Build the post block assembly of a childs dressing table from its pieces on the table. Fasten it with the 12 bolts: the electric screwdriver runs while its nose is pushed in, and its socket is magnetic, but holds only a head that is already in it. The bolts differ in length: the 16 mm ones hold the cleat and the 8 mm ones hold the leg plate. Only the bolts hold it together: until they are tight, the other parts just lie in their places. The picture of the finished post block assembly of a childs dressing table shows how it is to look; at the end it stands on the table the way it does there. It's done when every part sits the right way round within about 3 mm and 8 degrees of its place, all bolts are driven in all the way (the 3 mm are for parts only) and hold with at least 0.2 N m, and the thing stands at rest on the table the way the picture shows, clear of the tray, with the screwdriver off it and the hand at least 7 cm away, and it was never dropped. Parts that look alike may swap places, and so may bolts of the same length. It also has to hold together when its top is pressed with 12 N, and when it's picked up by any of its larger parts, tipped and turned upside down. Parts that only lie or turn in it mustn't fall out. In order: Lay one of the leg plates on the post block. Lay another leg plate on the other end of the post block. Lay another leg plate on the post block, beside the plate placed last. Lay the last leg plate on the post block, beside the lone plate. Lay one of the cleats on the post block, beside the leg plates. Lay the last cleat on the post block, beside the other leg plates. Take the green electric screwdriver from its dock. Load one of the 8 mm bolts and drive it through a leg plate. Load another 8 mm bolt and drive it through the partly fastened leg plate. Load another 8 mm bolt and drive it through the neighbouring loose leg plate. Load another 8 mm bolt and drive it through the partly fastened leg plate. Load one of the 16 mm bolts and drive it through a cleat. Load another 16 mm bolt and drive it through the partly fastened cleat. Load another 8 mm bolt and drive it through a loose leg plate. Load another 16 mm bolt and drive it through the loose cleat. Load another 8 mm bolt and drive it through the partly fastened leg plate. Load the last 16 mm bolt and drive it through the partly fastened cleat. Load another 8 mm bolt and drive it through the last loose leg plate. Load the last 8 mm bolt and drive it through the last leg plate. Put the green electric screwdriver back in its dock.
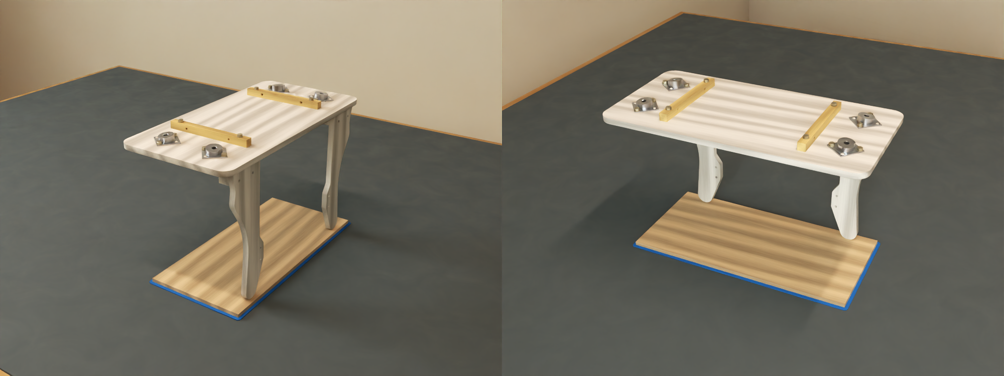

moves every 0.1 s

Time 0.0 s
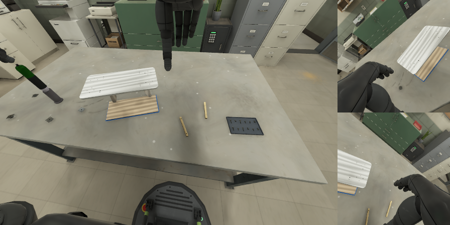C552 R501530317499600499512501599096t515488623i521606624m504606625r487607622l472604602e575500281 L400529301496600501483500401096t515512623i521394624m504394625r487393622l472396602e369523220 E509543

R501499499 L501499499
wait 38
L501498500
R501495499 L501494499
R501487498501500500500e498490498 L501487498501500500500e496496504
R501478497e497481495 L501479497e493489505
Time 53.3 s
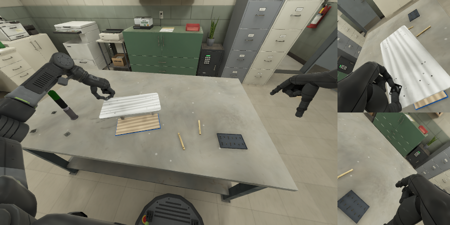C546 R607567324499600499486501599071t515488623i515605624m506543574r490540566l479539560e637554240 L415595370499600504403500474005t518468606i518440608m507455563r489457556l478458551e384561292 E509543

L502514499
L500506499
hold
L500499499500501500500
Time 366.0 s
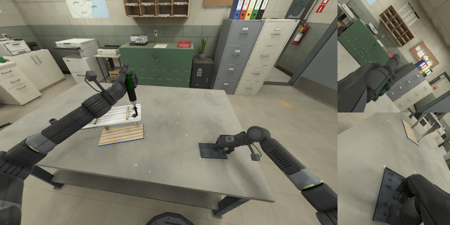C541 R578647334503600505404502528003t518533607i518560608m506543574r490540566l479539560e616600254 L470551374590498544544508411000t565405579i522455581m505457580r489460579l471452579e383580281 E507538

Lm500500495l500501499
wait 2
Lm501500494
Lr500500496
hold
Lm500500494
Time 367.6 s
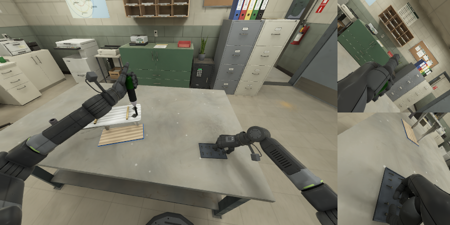C540 R578647334503600505404502528003t518533607i518560608m506543574r490540566l479539560e616600254 L470552374590498544544509411000t566405579i521455581m505458580r489460578l471452579e383581282 E507538

L502505500
L501505501
L501505501
hold
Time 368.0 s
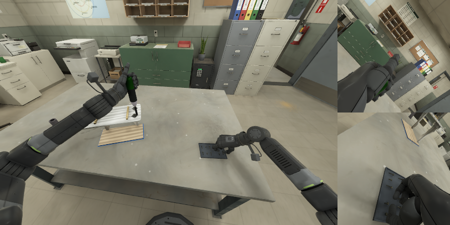C540 R578647334503600505404502528003t518533607i518560608m506543574r490540566l479539560e616600254 L471553374590499544544509411000t566405579i521455581m505458580r489460578l471452579e383581282 E507538

L501505500
L501505501
hold
hold
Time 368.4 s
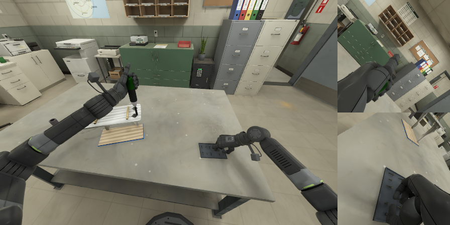C540 R578647334503600505404502528003t518533607i518560608m506543574r490540566l479539560e616600254 L471553374590500544544509411000t566405579i521455581m505458580r489460578l471452579e383581282 E507538

hold
hold
hold
Le520541497
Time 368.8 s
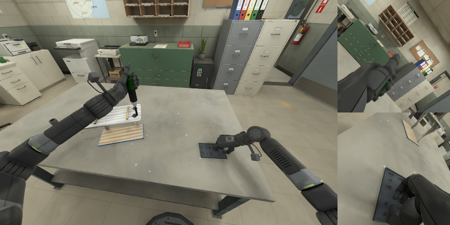C540 R578647334503600505404502528003t518533607i518560608m506543574r490540566l479539560e616600254 L471553374590500544544509411000t566405579i521455581m505458580r489460578l471452579e383581282 E507538

hold
L500507500
hold
hold
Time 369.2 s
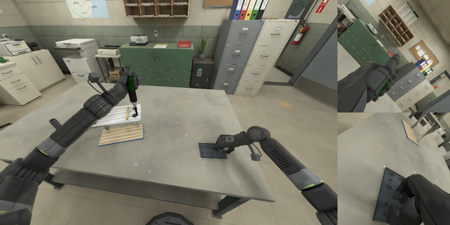C540 R578647334503600505404502528003t518533607i518560608m506543574r490540566l479539560e616600254 L471553374590500544544509411000t566405579i521455581m505458580r489460578l471452579e388590282 E507538

hold
hold
L500505501
R500500499
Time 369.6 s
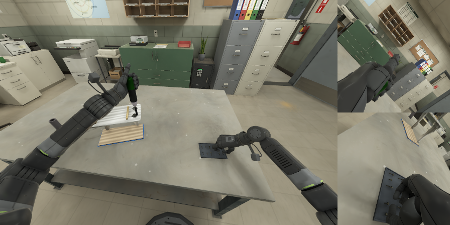C540 R578647334503600505404502528003t518533607i518560608m506543574r490540566l479539560e616600254 L471553374590500544544509411000t566405579i521455581m505458580r489460578l471452579e388590282 E507538

R499503498 L500506500
R499506497
R498511497
R498512497
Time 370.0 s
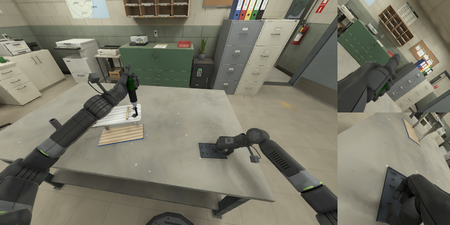C540 R577650333503600505404501528003t518533607i518560608m506543574r490540566l479539560e616601253 L471553374590500544544509411000t566405579i521455581m505458580r489460578l471452579e388591282 E507538

R499512498
R500508499
R500505499 L500506501
R500502500
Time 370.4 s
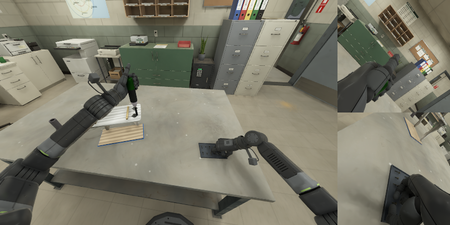C540 R577653333503600505404501528003t518533607i518560608m506543574r490540566l479539560e615602253 L471553374590500544544509411000t566405579i521455581m505458580r489460578l471452579e388591282 E507538

R500501500
hold
hold
hold
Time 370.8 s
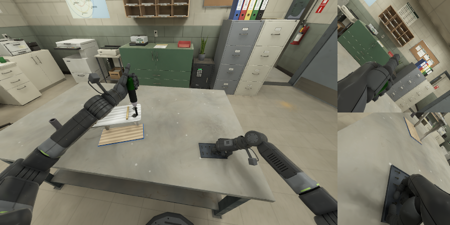C540 R577653333503600505404501528003t518533607i518560608m506543574r490540566l479539560e615602253 L471553374590500544544509411000t566405579i521455581m505458580r489460579l471452579e388591282 E507538

L501506501r500501495
Rt500501499
Rt500503498i500498499m500500499r500500499l500500499
R500501500t500505498i500496498m500500497r500500497l501500497
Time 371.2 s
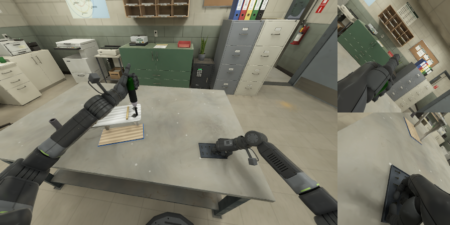C540 R577653333503600505404501528001t518535605i518559607m506543573r490540565l479539559e615602253 L471554374590500544544510411000t566405579i521455581m505458580r489461578l471452579e388591282 E507538

Ri501496498
R500501500m500500497r500500497l501500497
Rm500500497r500500497l500500498
Ri500500501m500500497r500500497l500500498
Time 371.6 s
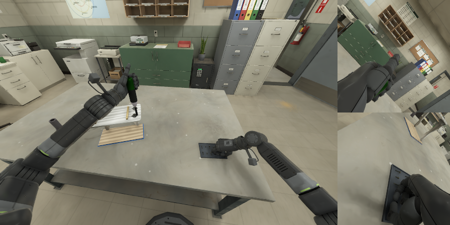C540 R577653333503600505404501528000t518539604i519556605m506543569r490540561l479539555e615602253 L471554374590500544544510411000t566405579i521455581m505458580r489461578l471452579e388591282 E507538

Rt500501500i500499501m500500497r500500497l500500498
R500501500t500502500i500498501m500500497r500500497l500501498
Ri500498500m500500497l500501498
Rr500501498
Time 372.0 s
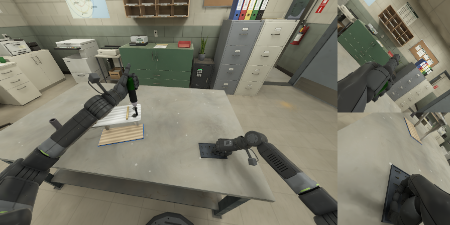C540 R577653333503600505404501528000t518540605i519554606m507543565r490540558l479540553e615602253 L471554374590500544544510411000t566405579i521455581m505458580r489461578l471452579e388591282 E507538

Rt500502499i500498500m500501498l500501499
Rl500501499
Rm500501498r499501499l500501499
hold
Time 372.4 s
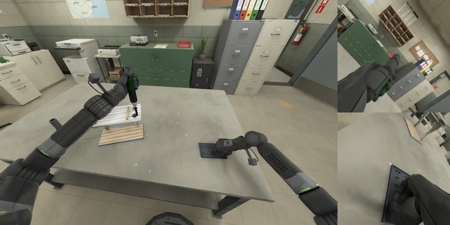C540 R577653333503600505404501528000t518540605i519554606m507545563r490541557l479541552e615602253 L471553374590500544544510411000t566405579i521455581m505458580r489461578l471452579e388591282 E507538

Rr499501499
Rr500501499
hold
Rr500501499
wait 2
Re493509498
Rt500503499i500497500
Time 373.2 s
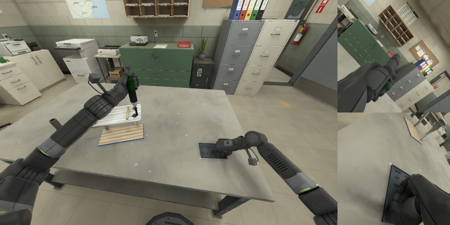C540 R577653333503600505404501528000t518540605i519554606m507545563r490543556l478542551e615603253 L471554374590500544544510411000t566405579i521455581m505458580r489461578l471452579e388591282 E507538

hold
R500501500t500504498i500497499
R500501500t501505498i501496499
R500500500
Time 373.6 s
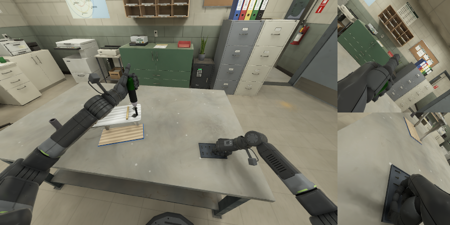C540 R577653333503600505404501528000t518540605i519554606m507545563r490543556l478542551e614604252 L471554374590500544544510411000t566405579i521455581m505458580r489461578l471452579e388591282 E507538

hold
Rt500505498
Ri500496498
Rt500504498
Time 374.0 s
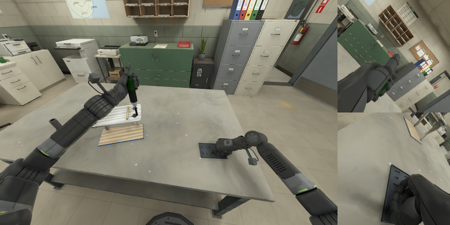C540 R577653333503600505404501528000t518541605i519554607m507545563r490543556l478542551e613604252 L471554374590500544544510411000t566405579i521455581m505458580r489461578l471452579e388591282 E507538

hold
Ri501496497
hold
hold
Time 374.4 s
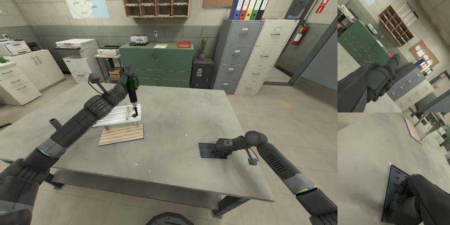C540 R577653333503600505404501528000t518541605i519554607m507545563r490543556l478542551e614604252 L471554374590500544544510411000t566405579i521455581m505458580r489461578l471452579e388591282 E507538

R500500500t500502499i500497498
R500499500i500498499
R500498500t500501500m500500501r500500501
R500496500i500499499m500500502l500500501
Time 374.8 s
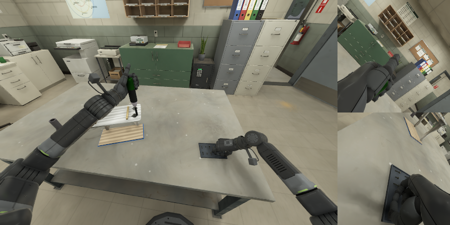C540 R577653333503600505404502528000t518541605i519554607m507545563r490543556l478542551e614604252 L471554374590500544544510411000t566405579i521455581m505458580r489461578l471452579e388591282 E507538

R500496500t500501500m500500503r500499502l500499502
Rt499500500r500499502
Ri500498499m500499503r500499502l501499502
Rr500500502
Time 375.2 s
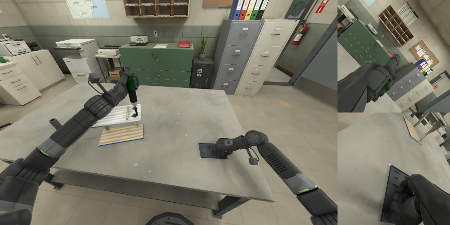C540 R577652333503600505404502528000t517540605i519554607m507544566r490542559l478540553e614604252 L471554374590500544544510411000t566405579i521455581m505458580r489461578l471452579e388591282 E507538

Rt501500500
Rt501501500i500499500m500500501r500500501l500500501
R499500500t501503499i501497499
R499502500t501505498i501496498m500501499r500500498l500501499
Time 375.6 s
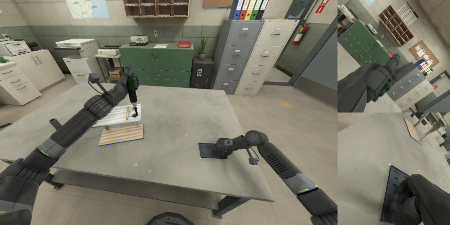C540 R577652333503600505404502528000t518540606i519554607m507544568r490541560l479540555e614604252 L471554374590500544544510411000t566405579i521455581m505458580r489461578l471452579e388591282 E507538

R499503500i501495497m500500497l500501498
R500503500t500506497m500500497r500501497
R500502500m500500497l500501498
R500502500m500501498r500501498
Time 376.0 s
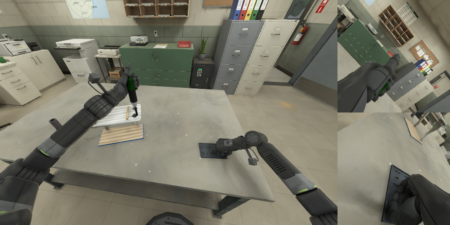C540 R577653333503600505404501528000t518540606i519553607m507544564r490542557l478541552e614604252 L471554374590500544544510411000t566405579i521455581m505458580r489461578l471452579e388591282 E507538

hold
Rl500500499
R500502500
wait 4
Re496506499
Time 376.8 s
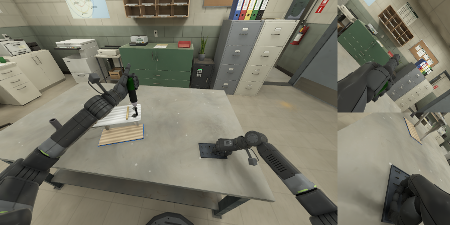C540 R577653333503600505404501528000t518540606i519553607m507545563r490543556l478542551e614604252 L471554374590500544544510411000t566405579i521455581m505458580r489461578l471452579e388591282 E507538

Rt500504497i500496498
R500501500t500504498i500497499
R500499500t500503498l501500501
R500498500t500503499i500498500m500500501r500500501l501499501
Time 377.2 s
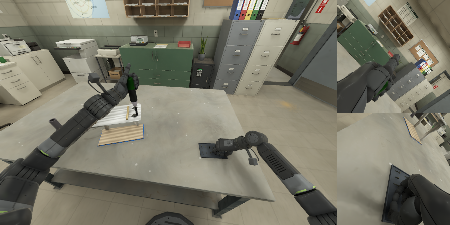C540 R577653333503600505404501528000t518540606i519553607m507545563r490543556l478542551e613605252 L471553374590500544544510411000t566405579i521455581m505458580r489461578l471452579e388591282 E507538

R500497500t500501500i500499500m500500502r500499502l501499502
Rm500499504r500499503l500499502
Rt500502499m500499504r500499503l500499503
hold
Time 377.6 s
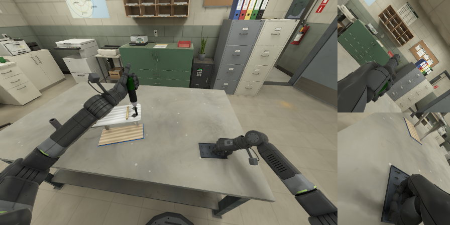C540 R577652332503600505404502528000t518540606i519554607m507544567r490542559l478540554e613605252 L471553374590500544544510411000t566405579i521455581m505458580r489461578l471452579e388591282 E507538

Rm500500502r500500502
hold
hold
hold
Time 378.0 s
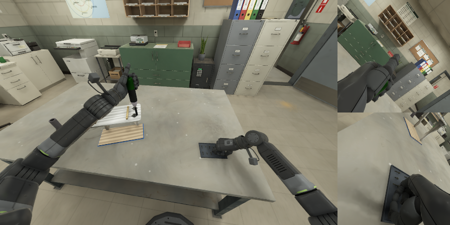C541 R577652332503600505404502528000t517540606i519554608m507544569r490542561l478540555e613605252 L471553374590500544544510411000t566405579i521455581m505458580r489461578l471452579e388591282 E507538

hold
hold
hold
hold
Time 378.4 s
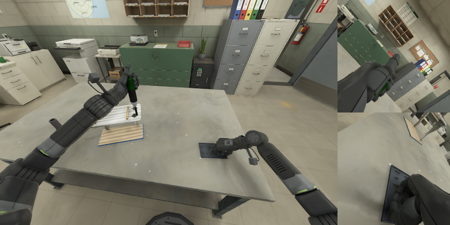C540 R577652332503600505404502528000t517540606i519554608m507544569r490542561l478540555e613605252 L471553374590500544544510411000t566405579i521455581m505458580r489461578l471452579e388591282 E507538

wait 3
Ri500498499
Rt500501500
hold
hold
